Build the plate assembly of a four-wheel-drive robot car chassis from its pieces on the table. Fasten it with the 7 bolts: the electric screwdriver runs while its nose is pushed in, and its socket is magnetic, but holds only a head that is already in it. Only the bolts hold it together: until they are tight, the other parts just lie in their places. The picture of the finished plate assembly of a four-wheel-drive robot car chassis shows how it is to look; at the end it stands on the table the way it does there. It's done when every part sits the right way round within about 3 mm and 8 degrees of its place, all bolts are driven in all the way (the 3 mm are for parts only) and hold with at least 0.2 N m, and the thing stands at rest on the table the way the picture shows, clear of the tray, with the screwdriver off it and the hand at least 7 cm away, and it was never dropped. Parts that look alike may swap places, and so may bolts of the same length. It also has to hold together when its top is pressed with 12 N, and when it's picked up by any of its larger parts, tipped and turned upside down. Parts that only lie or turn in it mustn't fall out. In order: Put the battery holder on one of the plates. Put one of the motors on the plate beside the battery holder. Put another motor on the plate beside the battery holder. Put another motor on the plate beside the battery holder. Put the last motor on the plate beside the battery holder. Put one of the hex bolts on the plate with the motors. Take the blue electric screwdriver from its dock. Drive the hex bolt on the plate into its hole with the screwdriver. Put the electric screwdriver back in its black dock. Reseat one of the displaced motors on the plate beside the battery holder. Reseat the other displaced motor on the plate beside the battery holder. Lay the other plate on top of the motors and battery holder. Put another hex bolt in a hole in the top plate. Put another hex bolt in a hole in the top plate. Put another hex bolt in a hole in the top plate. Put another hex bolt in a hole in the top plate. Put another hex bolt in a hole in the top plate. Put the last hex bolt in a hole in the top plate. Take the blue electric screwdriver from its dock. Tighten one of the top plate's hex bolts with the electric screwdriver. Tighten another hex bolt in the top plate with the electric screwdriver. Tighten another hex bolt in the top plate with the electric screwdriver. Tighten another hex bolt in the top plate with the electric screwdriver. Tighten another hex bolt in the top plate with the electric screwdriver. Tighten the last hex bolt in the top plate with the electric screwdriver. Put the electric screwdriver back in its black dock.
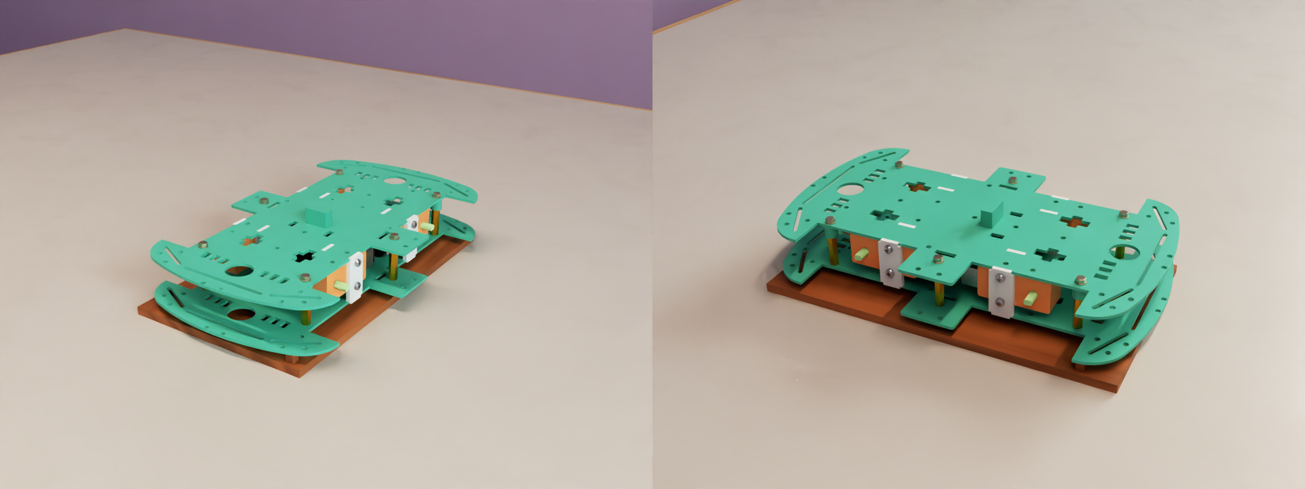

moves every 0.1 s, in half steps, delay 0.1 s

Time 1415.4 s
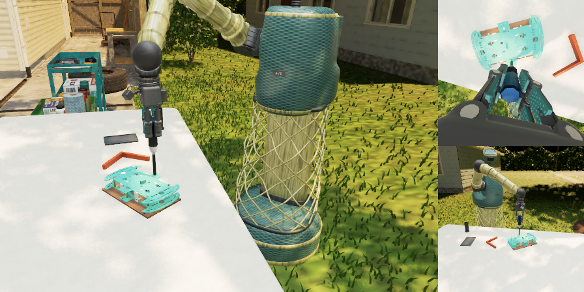C524 R447597497501600501464499593026e456486604

R500516500
hold
hold
hold
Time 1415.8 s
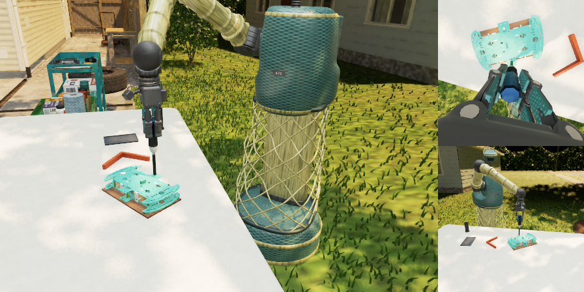C524 R448597497501600501464499593026e456486604

hold
R499512501
R500506500
R499496499
R500492500
